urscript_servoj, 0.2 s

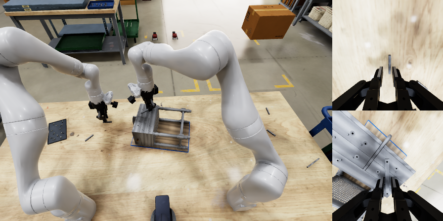R joints 46 43 9 72 -6 66 82, 493 46 159, 1 -1 -100, 88 48 1, 16. L joints -9 45 -18 96 18 46 75, 527 311 44, -8 1 -100, -100 4 8, 22. Camera -84 -5 821, 63 -4 -77, -7 -100 0
servoj([0.8030, 0.7444, 0.1607, 1.2494, -0.1060, 1.1541, 1.4255]) # right
rq_move(207) # right
servoj([-0.1564, 0.7901, -0.3143, 1.6723, 0.3075, 0.8100, 1.3114]) # left
rq_move(190) # left

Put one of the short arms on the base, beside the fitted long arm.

servoj([0.8022, 0.7390, 0.1600, 1.2353, -0.1037, 1.1757, 1.4236]) # right
servoj([-0.1465, 0.7596, -0.3006, 1.7775, 0.3370, 0.6664, 1.2678]) # left
rq_move(202) # left
